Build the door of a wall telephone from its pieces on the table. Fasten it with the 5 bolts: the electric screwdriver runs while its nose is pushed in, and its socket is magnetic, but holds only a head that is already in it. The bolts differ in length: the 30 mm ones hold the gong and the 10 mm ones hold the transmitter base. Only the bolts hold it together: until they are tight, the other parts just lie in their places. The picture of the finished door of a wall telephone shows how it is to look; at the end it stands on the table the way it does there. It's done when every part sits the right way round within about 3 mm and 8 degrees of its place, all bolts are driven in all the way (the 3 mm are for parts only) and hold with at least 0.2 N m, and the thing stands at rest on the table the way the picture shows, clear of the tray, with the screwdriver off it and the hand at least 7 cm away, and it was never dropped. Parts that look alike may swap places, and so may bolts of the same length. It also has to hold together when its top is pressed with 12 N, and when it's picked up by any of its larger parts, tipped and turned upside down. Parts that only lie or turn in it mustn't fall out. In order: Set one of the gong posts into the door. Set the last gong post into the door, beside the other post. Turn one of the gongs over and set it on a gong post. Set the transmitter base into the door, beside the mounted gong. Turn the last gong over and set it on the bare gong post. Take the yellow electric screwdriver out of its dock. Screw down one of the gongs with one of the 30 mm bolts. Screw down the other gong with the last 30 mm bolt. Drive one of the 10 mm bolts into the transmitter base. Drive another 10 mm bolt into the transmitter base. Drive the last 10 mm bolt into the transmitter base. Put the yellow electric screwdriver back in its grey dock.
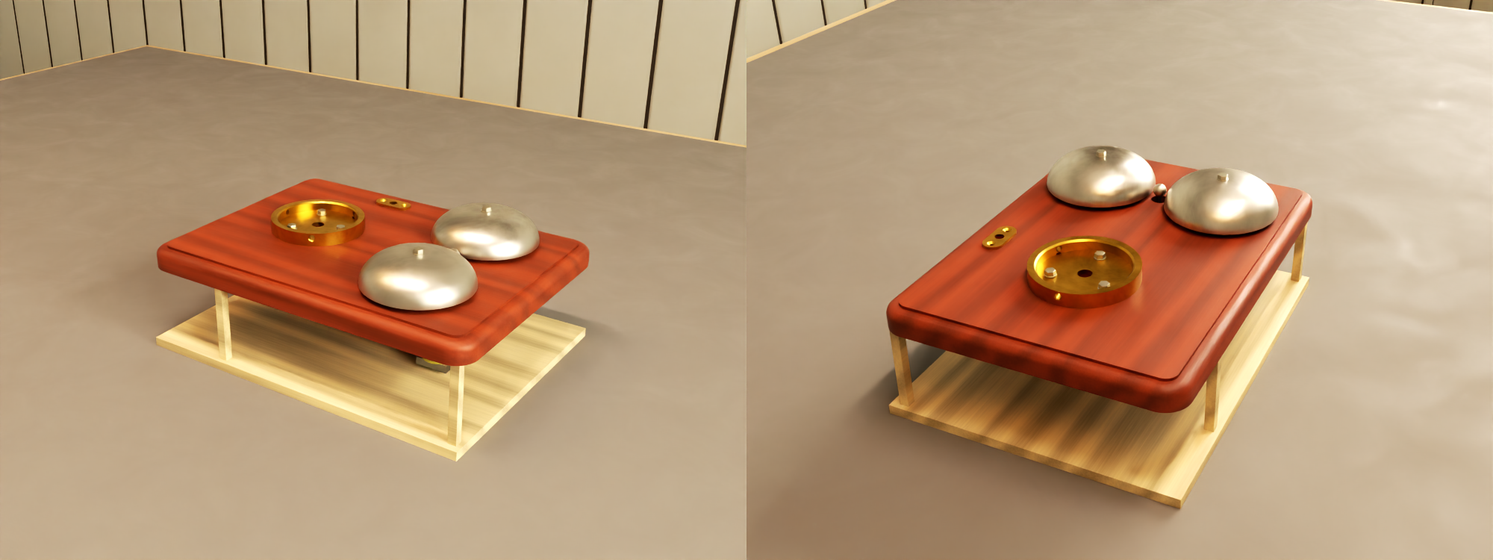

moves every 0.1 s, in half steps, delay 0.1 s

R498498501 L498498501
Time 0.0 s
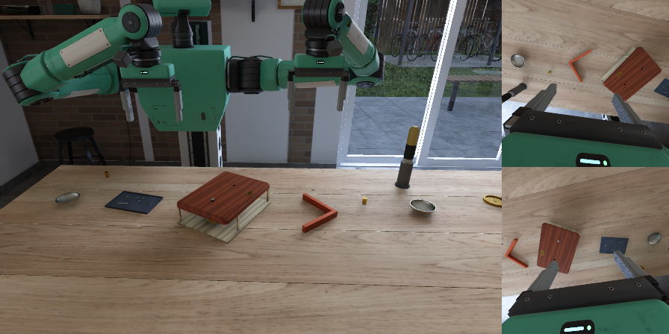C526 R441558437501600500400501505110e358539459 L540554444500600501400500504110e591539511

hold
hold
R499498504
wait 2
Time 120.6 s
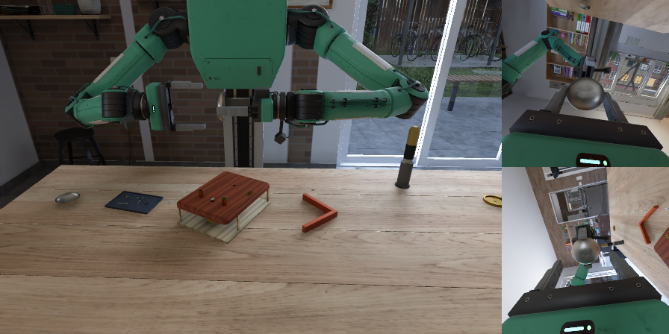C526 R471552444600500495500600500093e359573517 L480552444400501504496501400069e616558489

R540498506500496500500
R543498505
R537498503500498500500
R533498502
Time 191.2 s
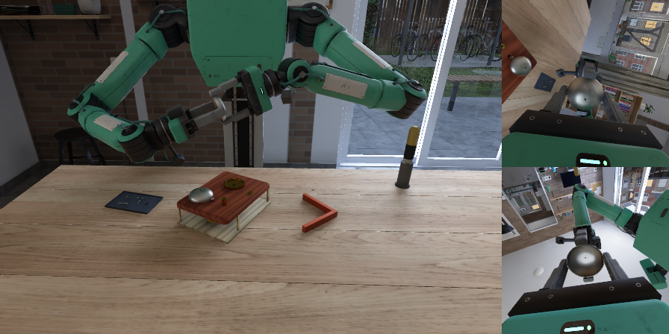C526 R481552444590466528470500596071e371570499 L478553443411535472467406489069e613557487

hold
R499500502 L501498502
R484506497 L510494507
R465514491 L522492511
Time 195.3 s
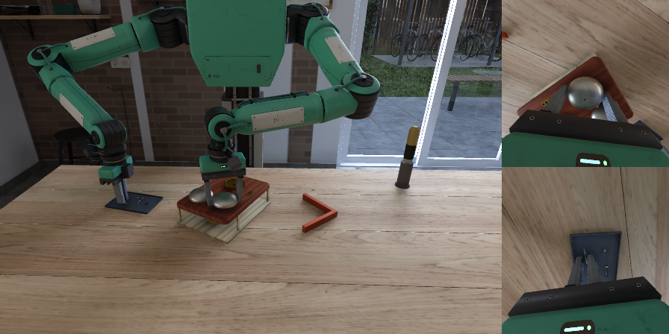C526 R400630461500600500516500599010e338536518 L482614432501600501403501476069e570549460

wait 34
L500502500
L500506500
L499506502
L499504502
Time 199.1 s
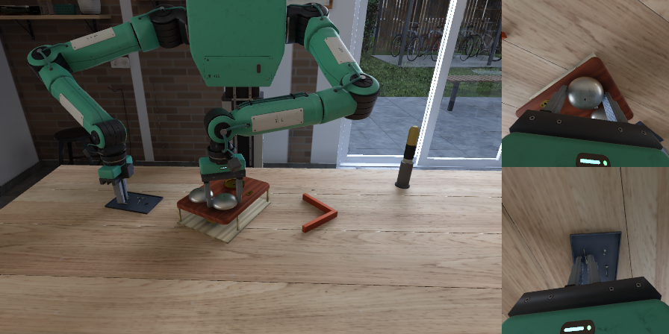C526 R400630461500600500516500599010e338536518 L482615432501600501403501476069e570549460

L501504502
hold
L501502502e497496497
hold
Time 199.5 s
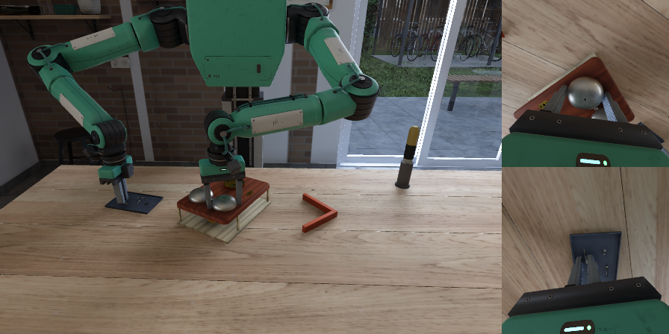C526 R400630461500600500516500599010e338536518 L482616432501600501403501476069e570550460

L501498502
hold
hold
hold
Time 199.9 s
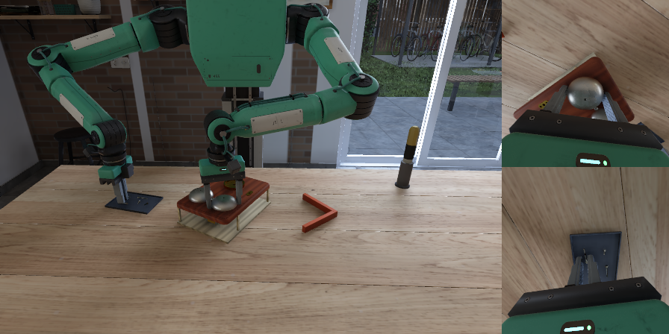C526 R400630461500600500516500599010e338536518 L482616432501600501403501476069e570549460

hold
hold
hold
hold
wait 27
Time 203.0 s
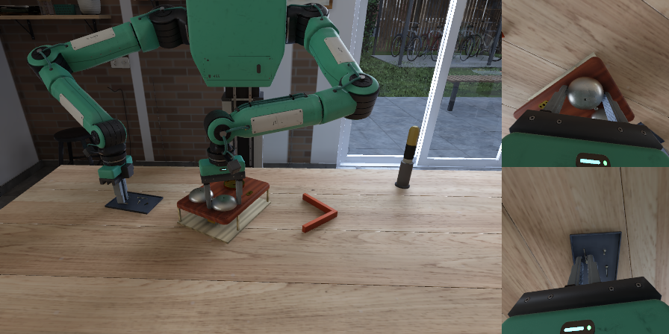C526 R400630461500600500516500599010e338536518 L482616432501600501403501476069e570549460

hold
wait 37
L502498501500500500514
hold
hold
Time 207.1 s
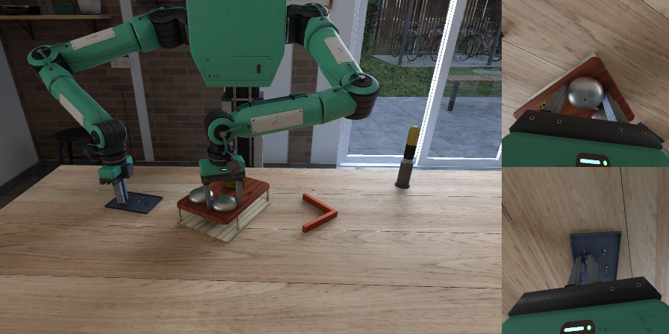C526 R400630461500600500516500599010e338536518 L482616432501600501403501476077e570549460

hold
L501492502
L503470503
L513450504
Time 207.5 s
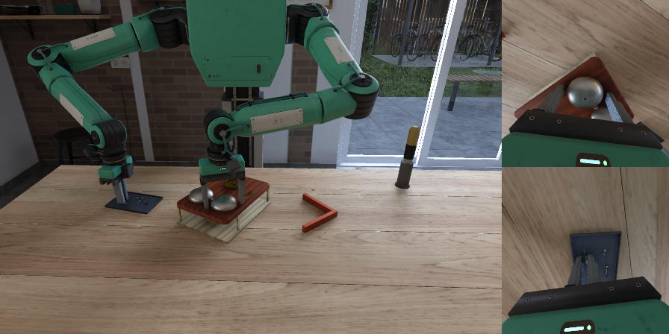C526 R400630461500600500516500599010e338536518 L482615432501600501403501476083e570549460

L540444512500502500503
L566448522500504500497
L587458529500504500500
L599468532500504500496
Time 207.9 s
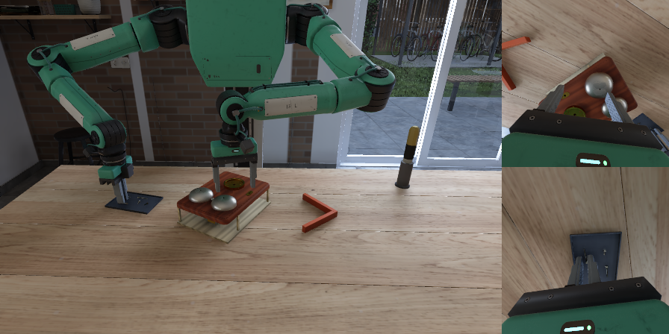C526 R400630461500600500516500599010e338536518 L494602436501600501402501479080e584543461

L603474533500504500500
L600478535500504500500e592476541
L599478532502504501500
L598476528502504499497
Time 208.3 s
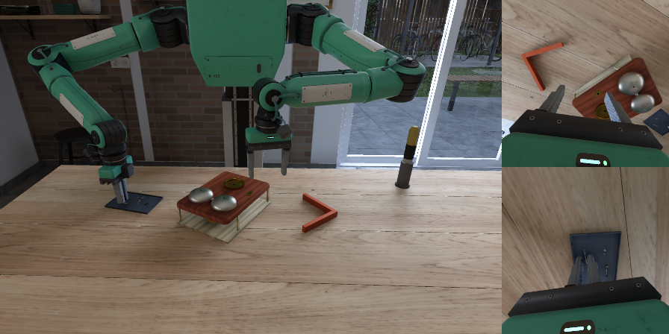C526 R400630461500600500516500599010e338536518 L514598442500600500402500481078e600540468

L599476526501506498500
L598476528
L599476530500504500500
L599476530500506500497e575464571
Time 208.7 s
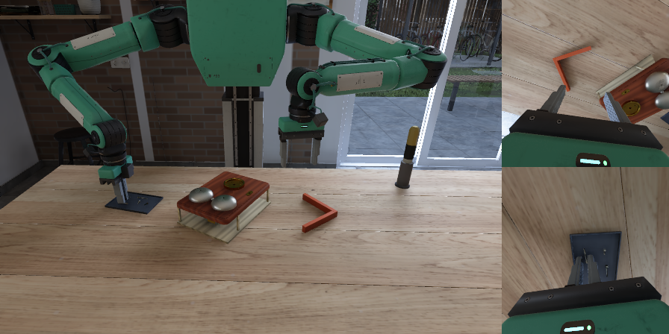C526 R400630461500600500516500599010e338535518 L535593448500600501401500485075e619534480

L598476530500504500507
L595476531502504501500
L596476529502504499500
L596478529501504498497
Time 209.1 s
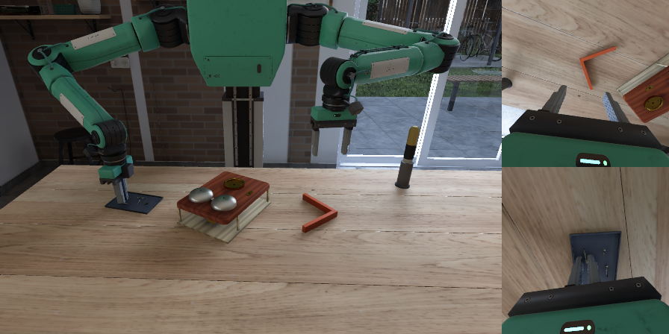C526 R400630462500600500516500599010e338536518 L557587454500600501401500488072e636527498

L595478531500504500500
L596474534500504500495
L595472539501504498500
L591474545500504500500
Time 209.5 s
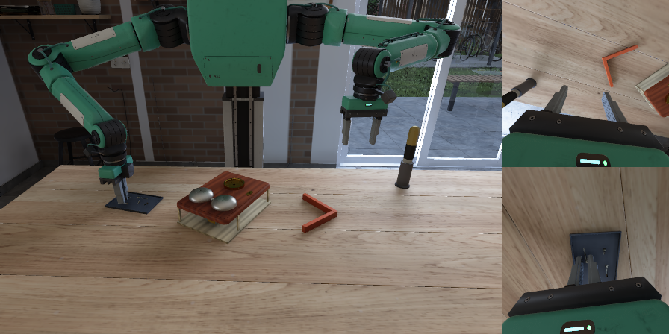C526 R401630461500600500516500599010e338536518 L578582460500600501400500491067e647519519

L588474546500506500500
L588474548501506498497
L587478550500504500507
L586482553500504500500e501466601
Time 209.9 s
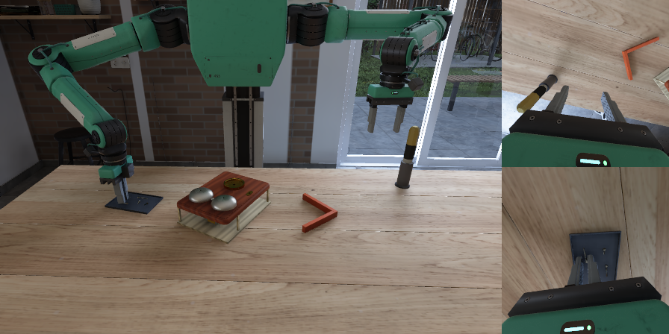C526 R401630462500600500516500599010e338536518 L600576472499600501400499496064e652507548

L583482557501504498500
L580478560500504500496
L579476562500504500500
L576484559500504500500e479476583
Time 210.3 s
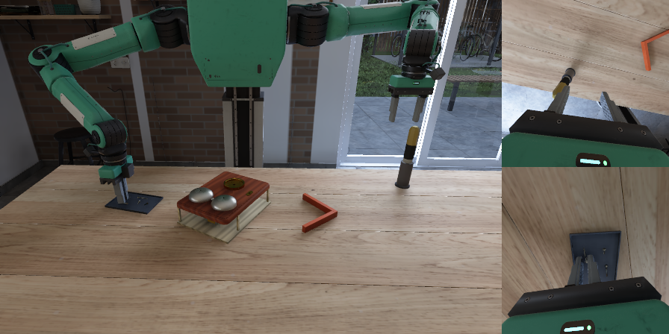C526 R401630461500600500516500599010e338536518 L617573483499600501400499499060e651501565

L564506551501504498500
L547526537
L525540520
L508540507500500500500
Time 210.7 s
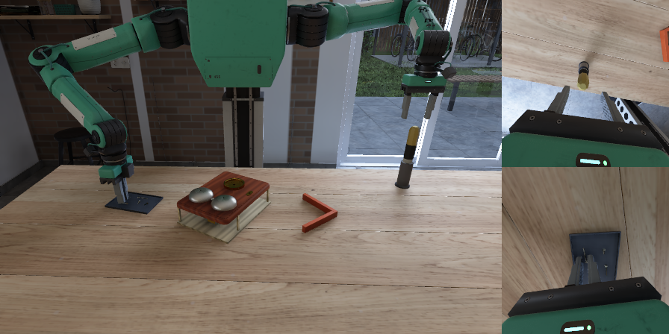C526 R400630462500600500516500599010e338536518 L629576492500600500400500501060e647496580

L501524502
hold
hold
hold
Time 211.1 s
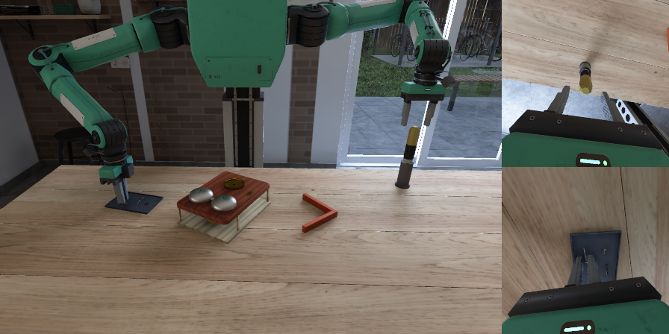C526 R401630461500600500516500599010e338536518 L630580492499600501400499501060e647496579

hold
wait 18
L499502502
L500518500
L501536498
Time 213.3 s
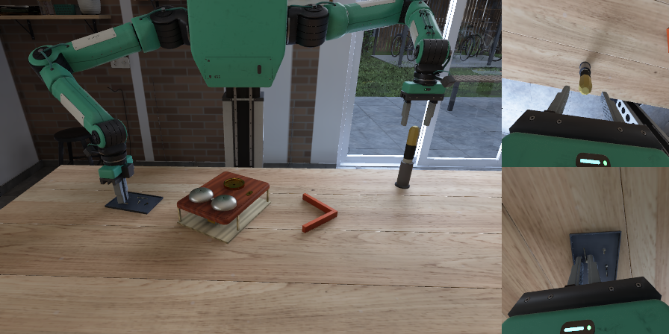C526 R401630462500600500516500599010e338536518 L630581492500600501400500501060e647496578

L502554499e510512476
L502562499
L501554498
L499540502
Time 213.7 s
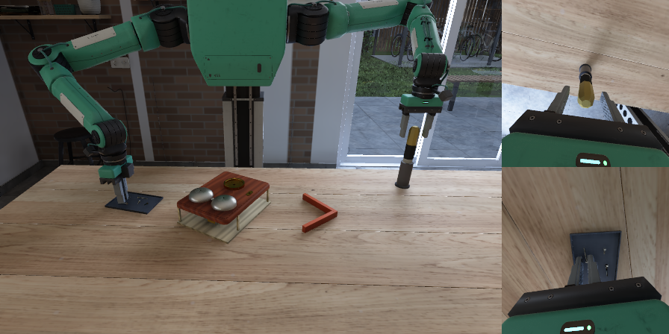C526 R401630461500600500516500599010e338535518 L630592492499600501400499501060e649498574

L499528502
L499522504
hold
L499500502
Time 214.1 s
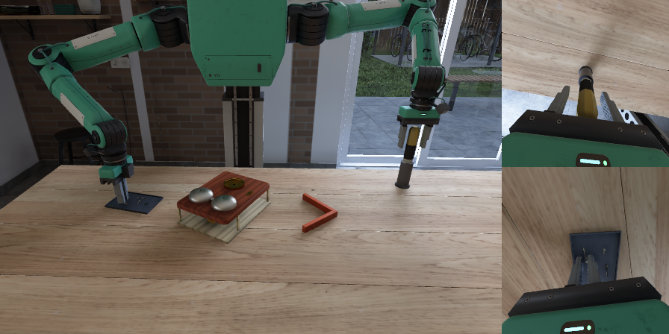C526 R401630461500600500516500599010e338536518 L630599492500600501400500501060e650498570

L499498502500500500460
L499498502500500500460
L499498502500500500460
L499498502500500500471
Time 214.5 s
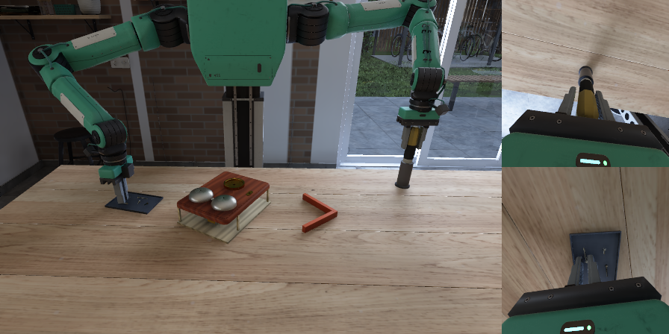C526 R401630462500600500516500599010e338536518 L630600492499600501400499501028e650498570

L502498501
hold
hold
L501498502499500498500
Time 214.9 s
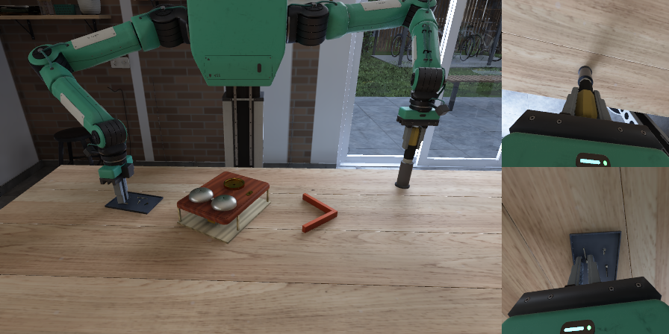C526 R400630462500600500516500599010e338536518 L630600492499600501400499501028e650499570

hold
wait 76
R499500502
R499504502
R499508504
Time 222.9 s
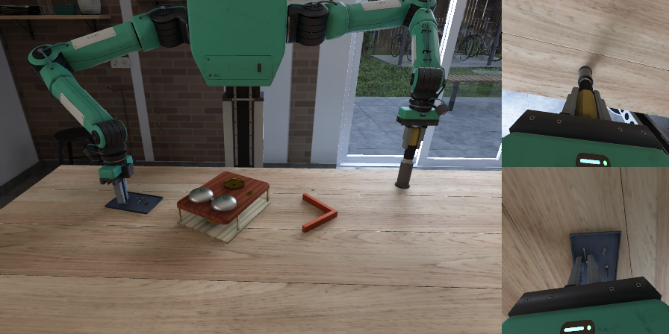C526 R400630461500600500516500599010e338536518 L630600492499600501400499501028e650498570

R501510504
R501508502
R500506500
R500506500
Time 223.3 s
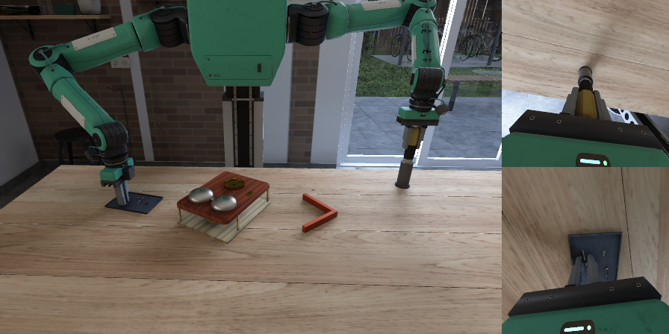C526 R401632462500600500516500599010e338537518 L630600492499600501400499501028e650498570

R500506500
R500504500
R499498502 L499498502500500500500
hold
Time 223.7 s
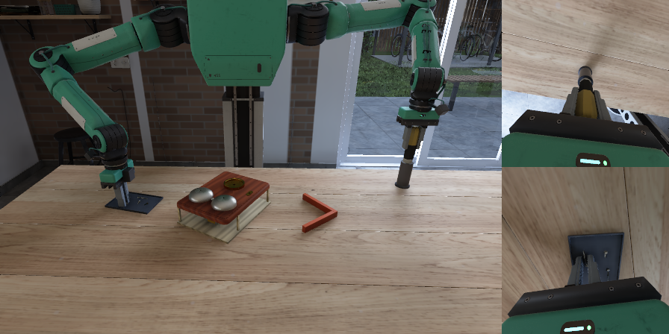C526 R400633462500600500516500599010e339537518 L630600492499600501400499501028e650498570

hold
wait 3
R499500502500500500490
hold
hold
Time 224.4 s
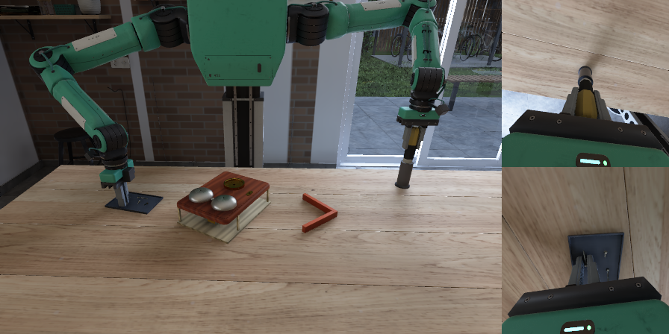C526 R401633462500600500516500599006e339537518 L630600492499600501400499501028e650498570

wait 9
R499498502500500500514
R499498502500500500505
hold
R500500500
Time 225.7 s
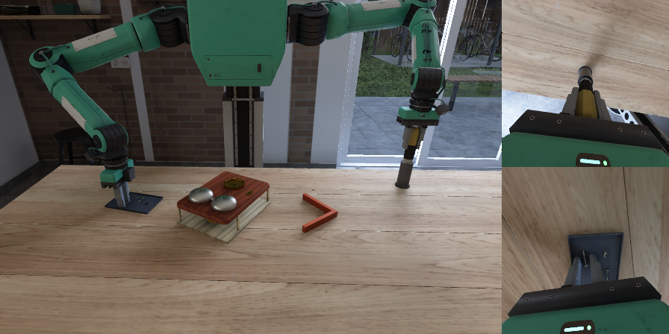C526 R401633462500600500516500599017e339537518 L630600492499600501400499501028e650498570

R500498500
R499488502
R499478504
R499482502
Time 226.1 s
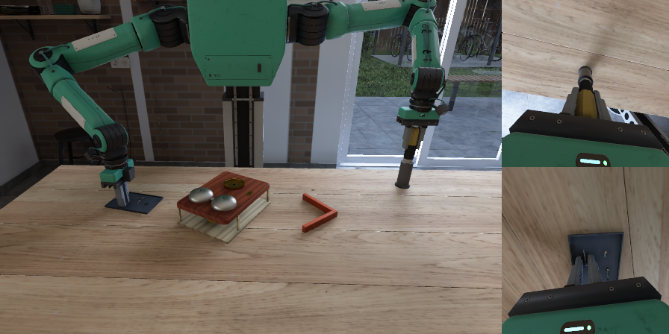C526 R401633462500600500516500599011e339537518 L630600492499600501400499501028e650498570

R498494501
hold
hold
hold
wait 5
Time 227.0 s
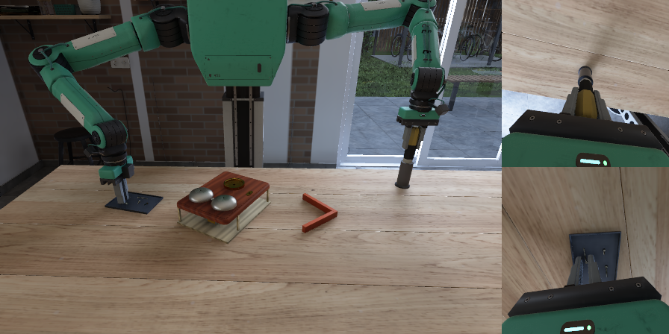C526 R400630462500600500516500599011e338536518 L630600492499600501400499501028e650498570

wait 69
R499500502500500500503
R497502503
R494504505500500500496
R495508503
R498508501
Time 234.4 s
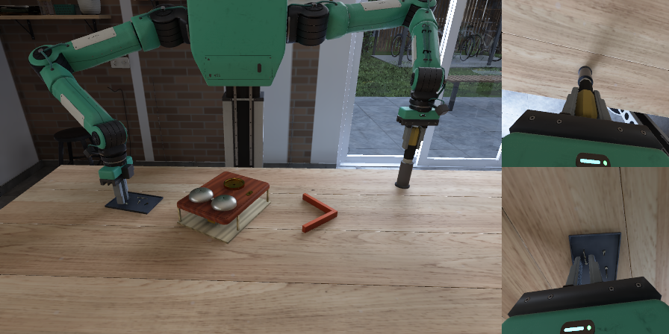C526 R400631462500600500516500599010e338536518 L630600492499600501400499501028e650498570

R498506501
R498506501
R499506502
hold
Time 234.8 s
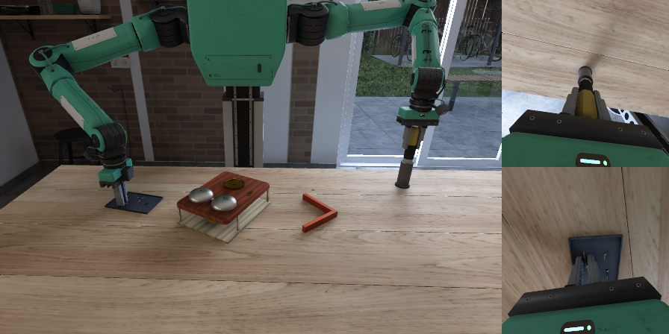C526 R399633462500600500516500599010e338537518 L630600492499600501400499501028e650498570

R499502502
R499504502
R499498502
hold
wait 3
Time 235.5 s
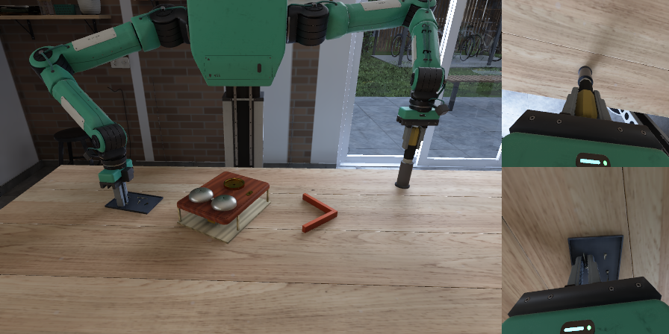C526 R400633462500600500516500599010e338537518 L630600492499600501400499501028e650498570

hold
R499500502498500499490
hold
hold
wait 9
